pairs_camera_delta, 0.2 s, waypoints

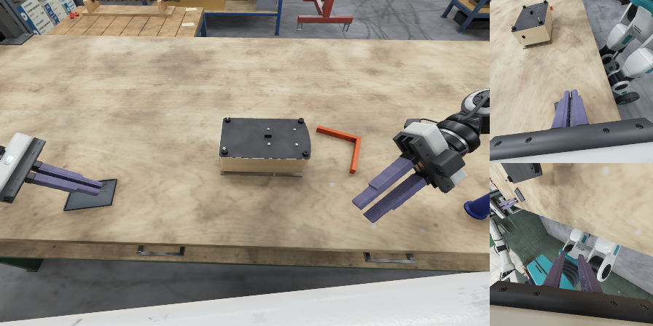R 231 86 417, -72 68 13, 68 67 28, 30. L -358 60 525, 69 37 62, 2 85 -52, 6. Base. Head -5 55. Camera 1280, 0 -58 -82

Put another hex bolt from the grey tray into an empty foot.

R: position x=+0 y=+0 z=+0 | L: position x=+39 y=-12 z=-10 rotation rx=+9.5 ry=+4.1 rz=+7.5 grip=-6 | base forward=+0 left=+0 turn_left=+0.0
